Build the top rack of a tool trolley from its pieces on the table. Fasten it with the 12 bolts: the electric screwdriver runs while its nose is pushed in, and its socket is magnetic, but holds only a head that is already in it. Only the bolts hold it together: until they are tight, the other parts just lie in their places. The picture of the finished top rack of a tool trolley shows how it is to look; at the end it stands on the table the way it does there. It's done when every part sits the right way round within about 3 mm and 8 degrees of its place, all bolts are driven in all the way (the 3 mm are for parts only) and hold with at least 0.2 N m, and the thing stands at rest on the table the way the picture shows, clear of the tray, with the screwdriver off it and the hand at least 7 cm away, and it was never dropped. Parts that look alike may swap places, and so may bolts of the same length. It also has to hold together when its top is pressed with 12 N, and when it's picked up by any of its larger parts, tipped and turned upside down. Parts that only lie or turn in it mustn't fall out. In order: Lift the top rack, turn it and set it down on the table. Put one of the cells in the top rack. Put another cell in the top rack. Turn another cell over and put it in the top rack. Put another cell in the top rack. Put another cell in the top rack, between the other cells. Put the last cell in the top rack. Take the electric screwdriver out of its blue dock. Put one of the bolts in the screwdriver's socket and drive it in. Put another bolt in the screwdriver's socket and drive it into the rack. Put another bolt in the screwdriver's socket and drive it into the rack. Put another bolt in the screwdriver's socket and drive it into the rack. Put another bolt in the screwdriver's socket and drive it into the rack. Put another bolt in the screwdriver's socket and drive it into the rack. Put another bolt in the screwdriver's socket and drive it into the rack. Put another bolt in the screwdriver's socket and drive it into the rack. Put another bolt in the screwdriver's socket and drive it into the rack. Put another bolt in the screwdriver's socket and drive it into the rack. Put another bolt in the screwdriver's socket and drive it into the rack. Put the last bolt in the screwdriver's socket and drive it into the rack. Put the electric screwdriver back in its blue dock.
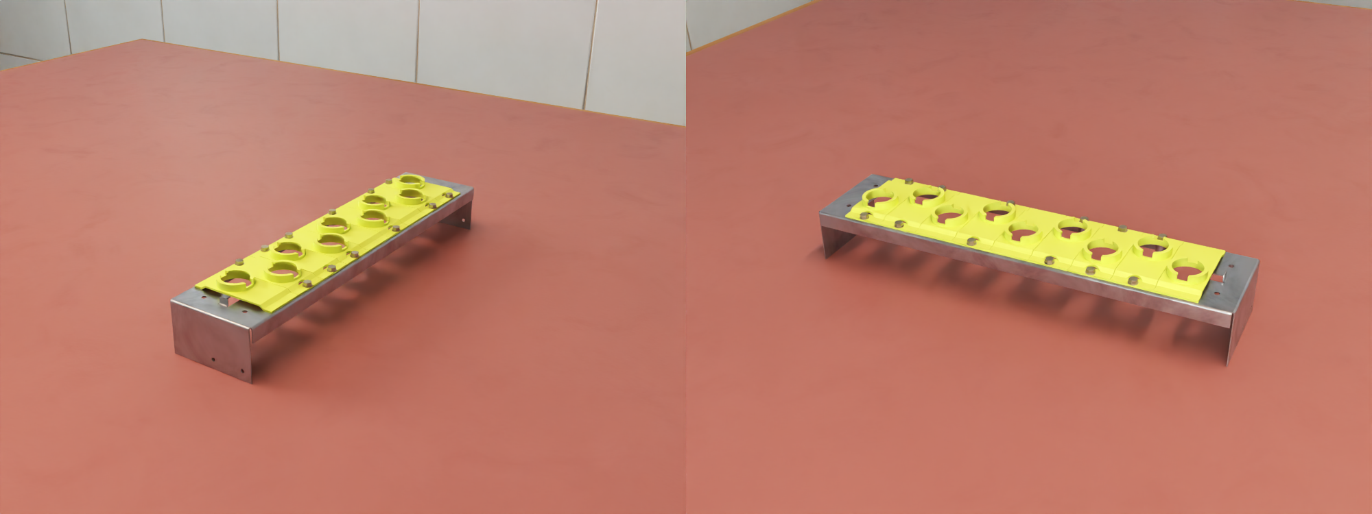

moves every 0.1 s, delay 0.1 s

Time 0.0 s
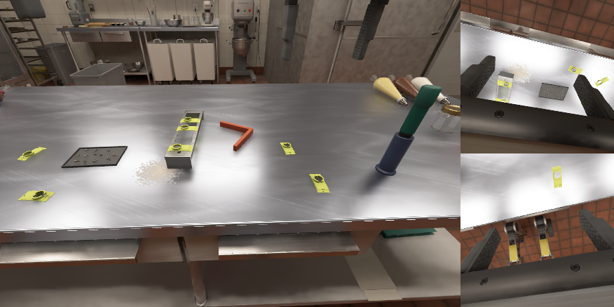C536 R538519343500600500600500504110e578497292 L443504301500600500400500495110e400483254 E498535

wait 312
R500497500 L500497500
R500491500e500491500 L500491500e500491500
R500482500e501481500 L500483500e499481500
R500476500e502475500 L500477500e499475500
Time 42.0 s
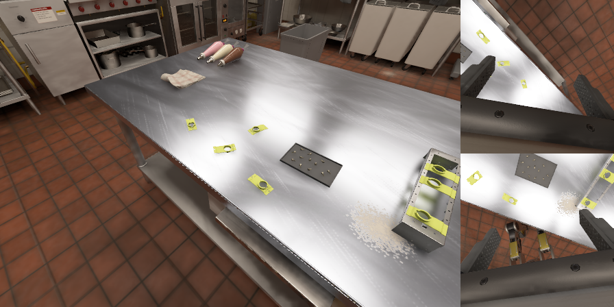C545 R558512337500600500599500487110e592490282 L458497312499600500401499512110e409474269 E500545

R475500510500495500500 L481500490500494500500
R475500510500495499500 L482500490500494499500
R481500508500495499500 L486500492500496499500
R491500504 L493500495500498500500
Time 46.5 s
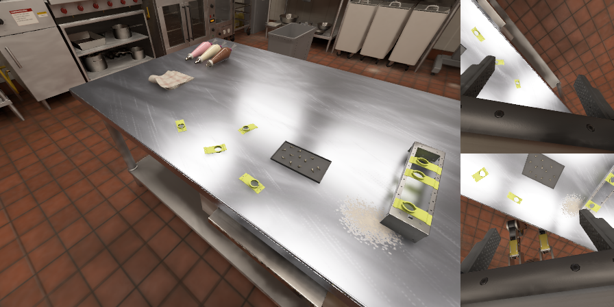C545 R542512340500600500600500498106e579489287 L445497303500600500400500500110e399476259 E500545

R513514497500521500500e515494488
R519518496500528500496
R523522494500534500500
R525525494500538500500e527506487
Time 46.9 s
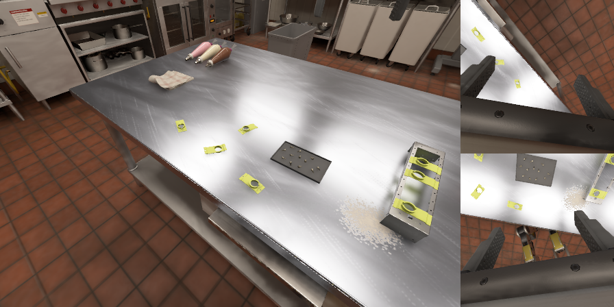C545 R548518338501600500595499468097e585487282 L445497303500600500400500500110e399476259 E500545

R526526494500540500500
R526526495500540500500
R526526495500540500500
R526526495501540500503e520507485
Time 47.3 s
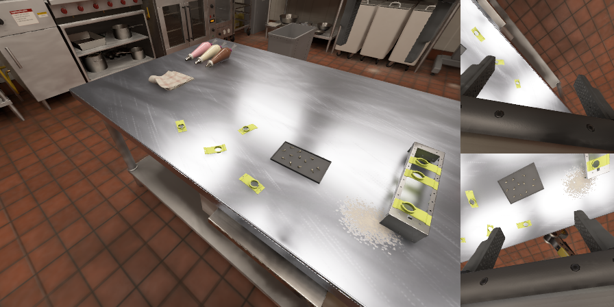C545 R559530336501600500560499420097e597491277 L445497303500600500400500500110e399476259 E500545

R526526495501539500500
R525525494500539500500
R525526494500540500496
R526526494500540500500e516509487
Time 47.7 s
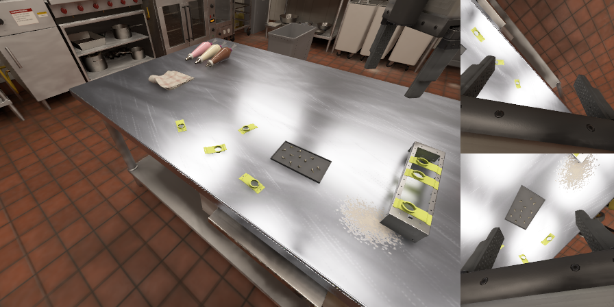C545 R572543333501600500496500400100e607496269 L445497303500600500400500501110e399476259 E500545

R526525494500539500500e516513488
R526525494500539500500
R526526494500540500500e517522489
R526526494500540500500
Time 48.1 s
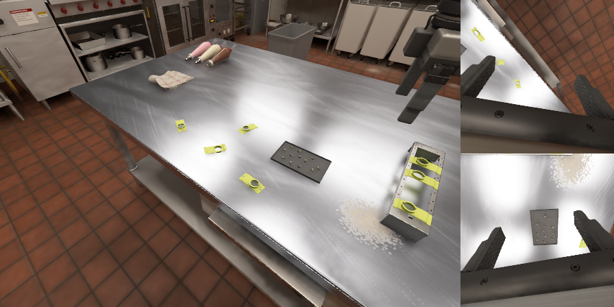C545 R582553331500600500446500416096e612500265 L445497303500600500400500500110e399476259 E500545

R526526494500540500500
R526526495500539500500e513520489
R526526494500539500500
R527526494500540500500
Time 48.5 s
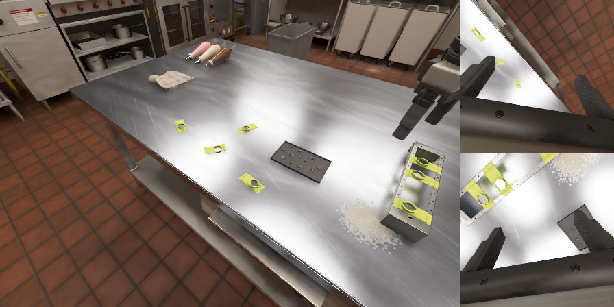C545 R595566328500600500405500470096e620512259 L445497303500600500400500500110e399476258 E500545

R526526494500540499500
R526526494500539499500e508518489
R526526494500538500500
R524526494500535500500
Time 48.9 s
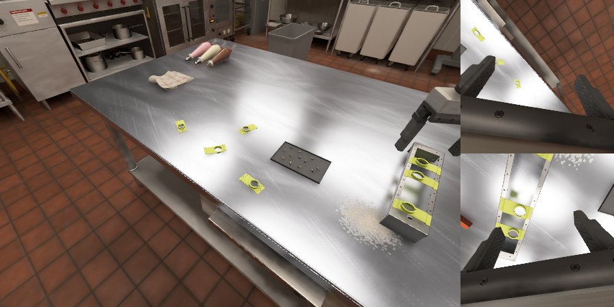C545 R607578325500600500405500530096e623519254 L445497303500600500400500500110e399476259 E500545

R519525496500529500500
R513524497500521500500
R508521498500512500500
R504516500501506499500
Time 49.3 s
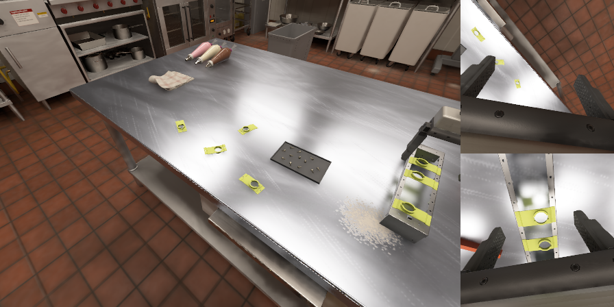C545 R614589323500600500424500564096e624523253 L445497303500600500400500500110e399476259 E500545

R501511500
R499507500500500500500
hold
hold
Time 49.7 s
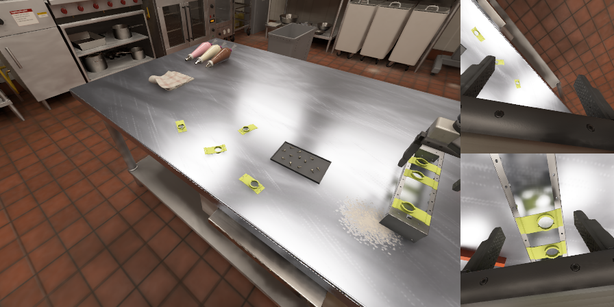C545 R615593323501600500426500567096e624523253 L445497303500600500400500500110e399476258 E500545

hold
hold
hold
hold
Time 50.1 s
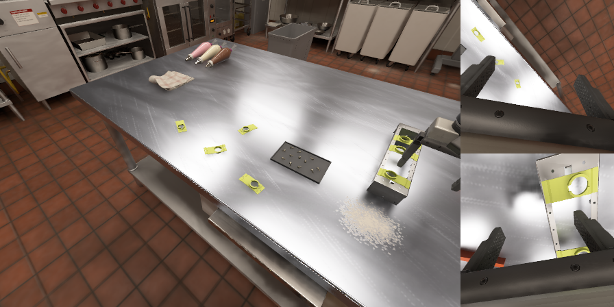C545 R615593323501600500426500567096e624523253 L445497303500600500400500500110e399476259 E500545

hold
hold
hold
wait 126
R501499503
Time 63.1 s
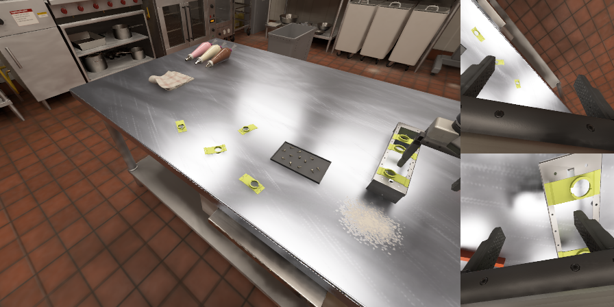C545 R615593323501600500426500567096e624523253 L445497303500600500400500500110e399476259 E500545

R501497507
R502495516
R504494526
R505495535
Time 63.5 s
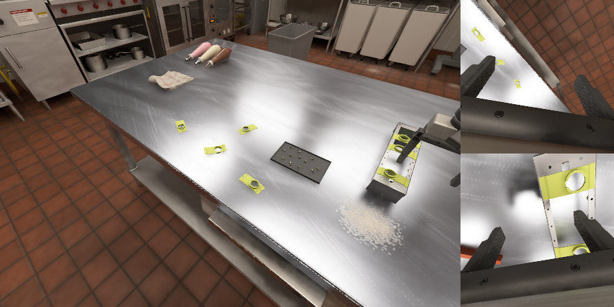C545 R615592328500600500426500567096e622522260 L445497303500600500400500500110e399476259 E500545

R506497541500499500500
R505501537
R503504528
R502506517
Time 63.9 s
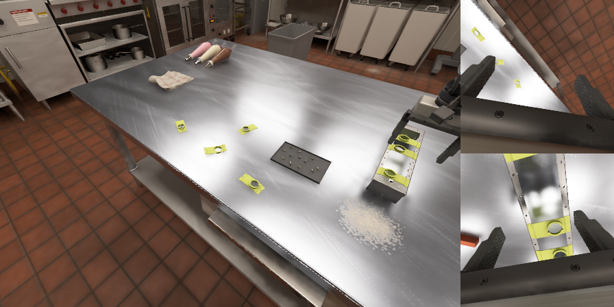C545 R618591343500600499425500566096e614522272 L445497303500600500400500500110e399476258 E500545

R501506508
hold
R500501500
hold
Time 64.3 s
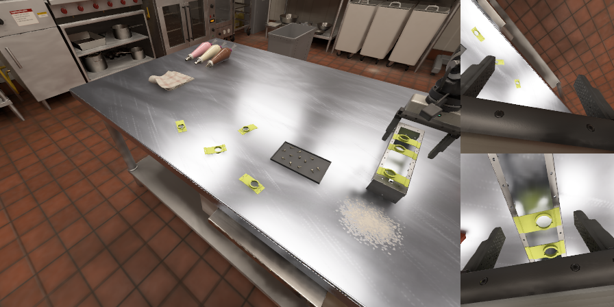C545 R618593347500600500425500566096e611524277 L445497303500600500400500500110e399476258 E500545

hold
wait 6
R500501500500500500495
R500502500
R500503500500500500497
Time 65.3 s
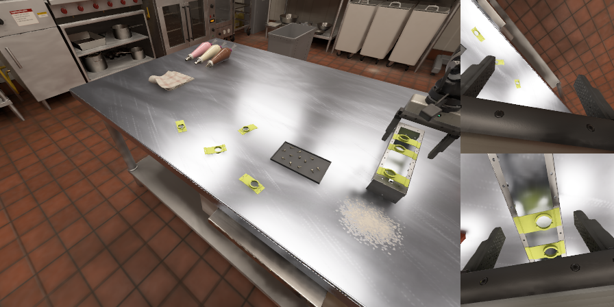C545 R618593347500600500425500566093e611524277 L445497303500600500400500500110e399476259 E500545

R499504499
R499505499
R500506499
R500506500
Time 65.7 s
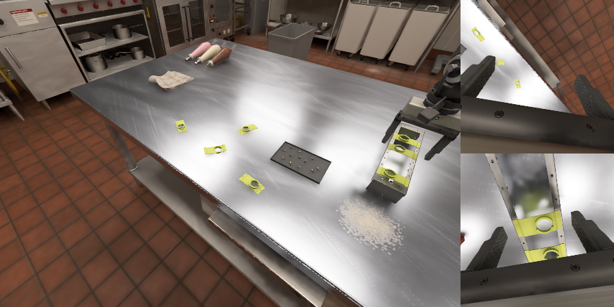C545 R618595347500600500425500566090e611525277 L445497303500600500400500500110e399476259 E500545

R499505500
R499505500
R500506499
R500506500
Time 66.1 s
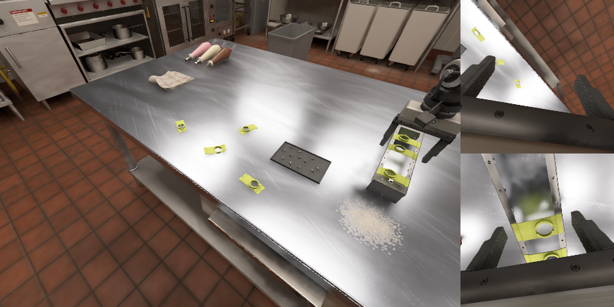C545 R617598347500600500425500566090e611526277 L445497303500600500400500500110e399476259 E500545

R500505500
R500505501
R500505500
R500504500
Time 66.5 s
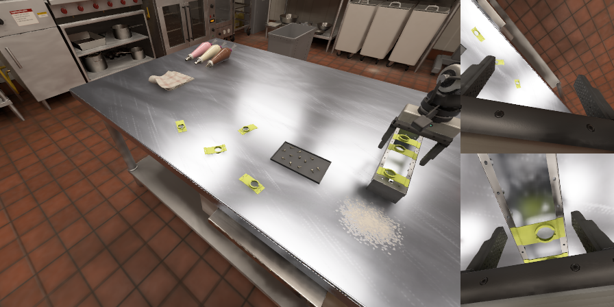C545 R618600347500600500425500566090e611527278 L445497303500600500400500500110e399476259 E500545

hold
hold
R499500500500500500460
R499500500500500500460
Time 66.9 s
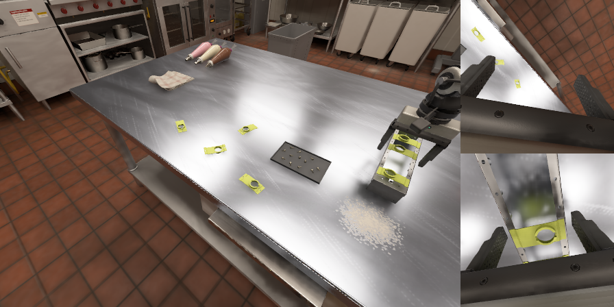C545 R618601347500600500425500566090e611527278 L445497303500600500400500500110e399476259 E500545

R500500500500500500460
R500500500500500500490
R500500500500500500490
R500500500500500500490
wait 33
R500496500
R500492500
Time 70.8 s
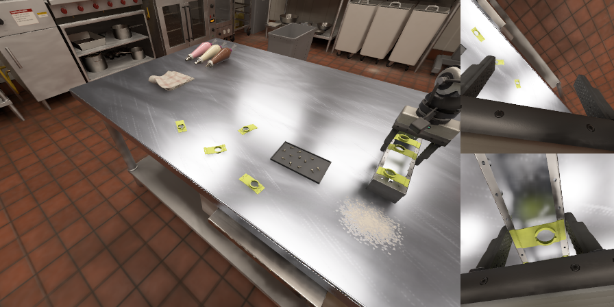C545 R617601347500600500425500566072e611527278 L445497303500600500400500500110e399476259 E500545

R499484499
R497477498
R492471494
R485467490
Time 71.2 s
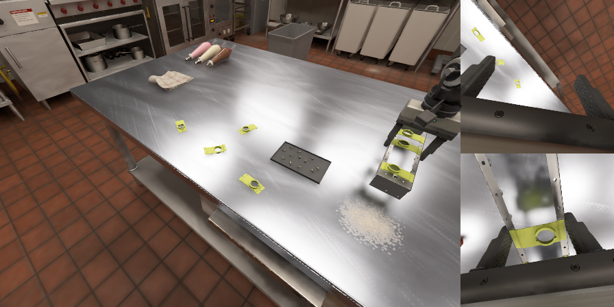C545 R617595346500600500425500566072e612524276 L445497303500600500400500500110e399476258 E500545

R478465485
R473465482
R469466480
R467467478
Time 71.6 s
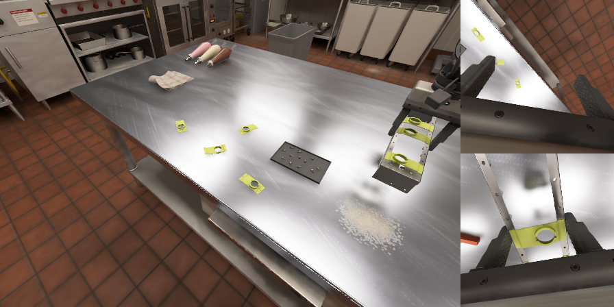C545 R606578339501600501425500566072e617517267 L445497303500600500400500500110e399476259 E500545

R467467478e504487488
R467467478
R467467478
R467467478
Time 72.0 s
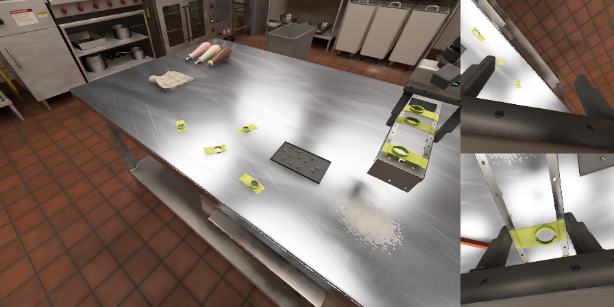C545 R592564330501600501425500566072e618512262 L445497303500600500400500500110e399476259 E500545

R468466478
R468465478
R467465478e493482499
R466467478
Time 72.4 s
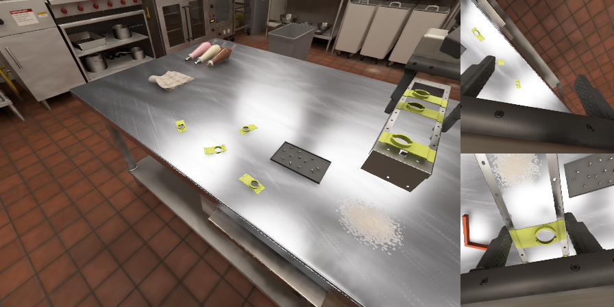C545 R577549320501600501425500566072e617506261 L445497303500600500400500500110e399477259 E500545

R469470480
R474474483
R481481488
R487487492
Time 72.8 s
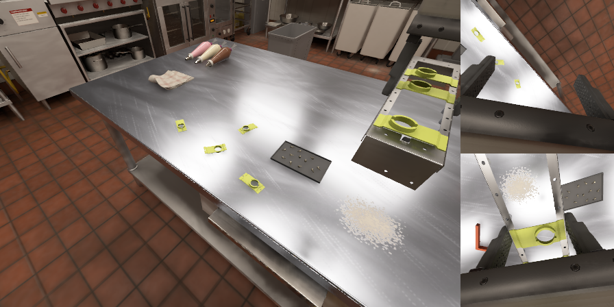C544 R567537315501600501425500566072e616500265 L447498306500600500400500500110e402477262 E500545

R493493496
hold
hold
hold
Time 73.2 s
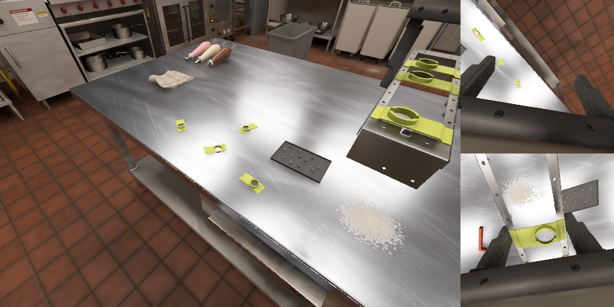C544 R565535314500600500425500566072e615499266 L447498306500600500400500500110e402477262 E500545

hold
B500500498
R502499498 L502500501500501500500 B500500490
R507499494500502500500 L507500504500502500500 B500500478
R513499491500504500500 L513500507500504500500 B500500465
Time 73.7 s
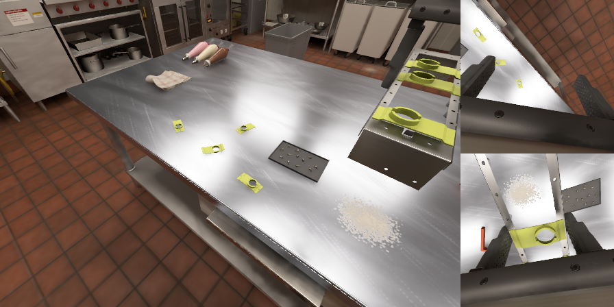C544 R568534311500600500427500568072e617499262 L450498308500600500400500504110e404477264 E500545

R517500489500505500500 L516500508500505500500 B500500454
R516500488500505500500 L515500508500505500500 B500500445
R514499489500504500500 L514500507500504500500 B500500437
R512499490500504500500 L512500506500504500500 B500500431
